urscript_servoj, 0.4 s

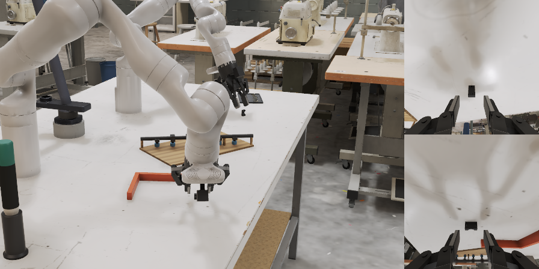R joints -33 65 -33 70 -1 72 125, 565 -342 801, -22 56 -80, -93 -38 0, 42. L joints -76 64 -71 130 99 32 145, 466 429 813, 45 -22 -87, 44 90 0, 42. Camera 946 -1486 1326, -30 90 -31, 95 32 1
servoj([-0.5751, 1.1410, -0.5693, 1.2161, -0.0132, 1.2527, 2.1737]) # right
rq_move(130) # right
servoj([-1.3243, 1.1144, -1.2321, 2.2677, 1.7321, 0.5647, 2.5392]) # left
rq_move(128) # left

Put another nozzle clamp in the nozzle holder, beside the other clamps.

servoj([-0.6161, 1.3370, -0.6182, 0.9674, -0.0902, 1.5209, 2.2396]) # right
